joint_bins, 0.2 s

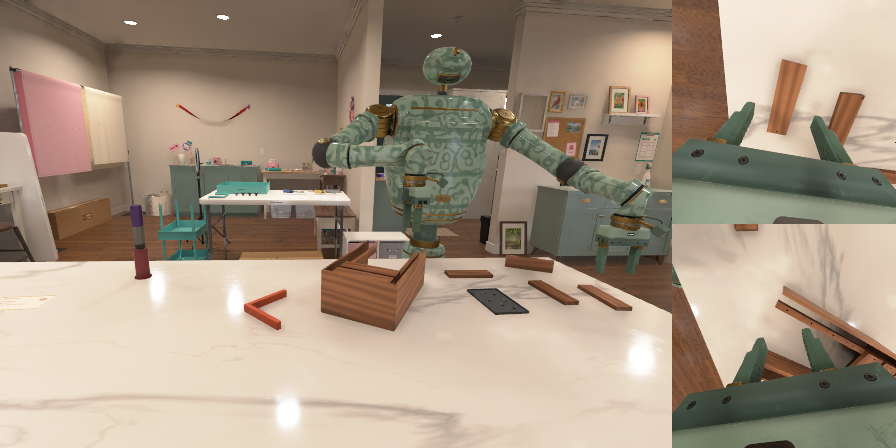R joints 62 47 -72 116 104 -114 2, 399 -201 187, 1 0 -100, 98 17 0, 48. L joints 53 35 -48 62 87 -103 42, 543 349 98, 0 -1 -100, -9 -100 1, 76. Torso joints 390. Base. Camera 1358 -531 417, -97 10 -23, 10 99 2

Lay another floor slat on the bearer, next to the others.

128 128 128 128 128 128 128 111 124 127 128 127 124 134 125 162 128 128 128 128
